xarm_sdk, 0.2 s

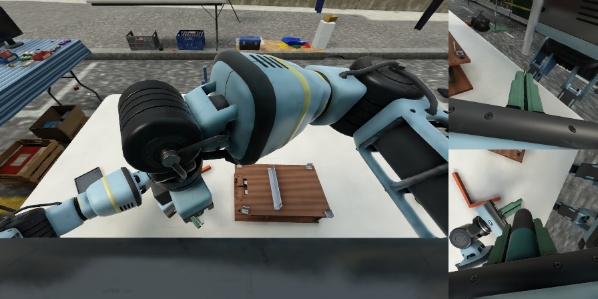R 273 62 292, 1 -1 -100, -87 -50 0, 33. L 279 76 102, -69 -71 -15, -71 70 0, 2. Base. Camera 154 0 613, 62 0 -78, 0 -100 0
right.set_servo_cartesian([272.9, 62.2, 291.9, -180.0, -0.8, -60.0])
right.set_gripper_position(252)
left.set_servo_cartesian([279.4, 76.1, 102.0, -179.3, -81.3, -135.0])
left.set_gripper_position(16)
base.move(0.0, 0.0, 0.0)

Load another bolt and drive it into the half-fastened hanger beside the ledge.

right.set_servo_cartesian([272.9, 62.3, 289.9, -180.0, -0.8, -59.9])
right.set_gripper_position(0)
left.set_servo_cartesian([277.4, 74.1, 101.0, -179.3, -81.3, -135.0])
left.set_gripper_position(26)
base.move(-0.1, 0.2, 0.0)
